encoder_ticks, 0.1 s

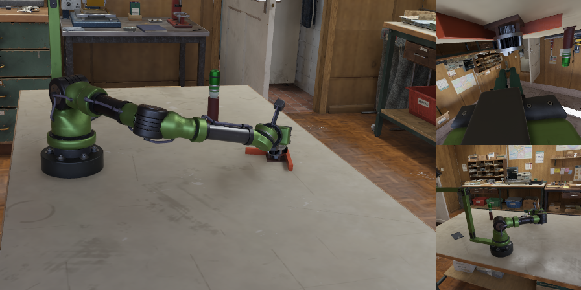R joints 61 90 77 73 -13 50 69, 596 -48 96, 55 81 -21, -83 56 -3, 11. Camera -49 -1558 633, 27 90 -34, 96 -27 5
2744,3074,2920,2881,1895,2614,2834,11

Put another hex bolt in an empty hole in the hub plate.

2744,3086,2918,2864,1902,2624,2835,0
